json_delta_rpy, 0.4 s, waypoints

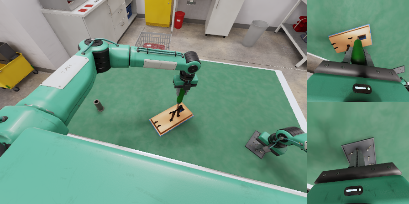R 458 -524 15, 0 0 -100, 62 78 0, 2. L 596 -34 217, 2 0 -100, 34 -94 0, 33. Base. Camera 126 14 766, 56 14 -82, 23 -97 0

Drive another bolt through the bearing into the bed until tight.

{"right": {"position": {"x": -0.8, "y": 33.4, "z": 40.3}, "rotation": {"roll": 1.8, "pitch": -0.2, "yaw": -2.9}, "grip": 0.00}, "left": {"position": {"x": -0.2, "y": -0.2, "z": 14.7}, "rotation": {"roll": 0.1, "pitch": -0.1, "yaw": 0.0}, "grip": 0.21}}
